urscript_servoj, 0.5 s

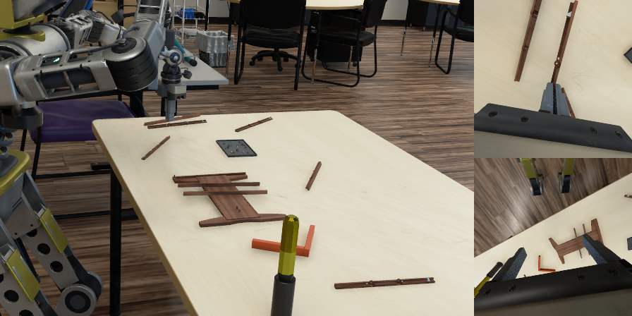R joints 102 10 -66 98 -74 114 -95, 341 6 1111, 0 -1 -100, -16 99 0, 110. L joints 85 92 -107 69 -82 70 19, 297 651 822, 0 0 -100, 69 -72 0, 3. Torso joints 378. Base. Camera 582 -1492 1481, -2 94 -34, 100 5 7
servoj([1.7769, 0.1711, -1.1519, 1.7045, -1.2902, 1.9810, -1.6561]) # right
rq_move(0) # right
servoj([1.4897, 1.6080, -1.8607, 1.2032, -1.4246, 1.2248, 0.3322]) # left
rq_move(249) # left
set_torso([0.378])
set_base([0.000, 0.000, 0.0000])

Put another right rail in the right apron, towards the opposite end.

servoj([1.7747, 0.1977, -1.1485, 1.7258, -1.2800, 1.9864, -1.6271]) # right
servoj([1.4849, 1.5637, -1.8507, 1.1981, -1.4366, 1.2283, 0.3516]) # left
rq_move(255) # left
set_base([0.036, 0.005, 0.2599])
